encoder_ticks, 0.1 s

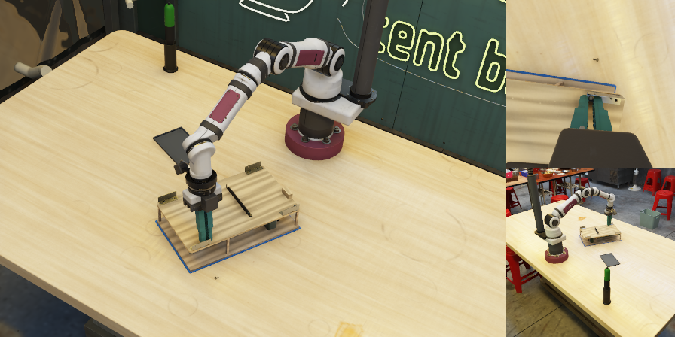R joints 4 58 59 -9 69 -93, 552 -5 83, 9 14 -99, 91 -42 2, 6. Camera 1498 624 1301, -66 -36 -66, -52 85 5
2096,2707,2723,1947,2832,986,6

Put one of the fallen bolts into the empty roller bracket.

2096,2708,2724,1947,2830,986,21
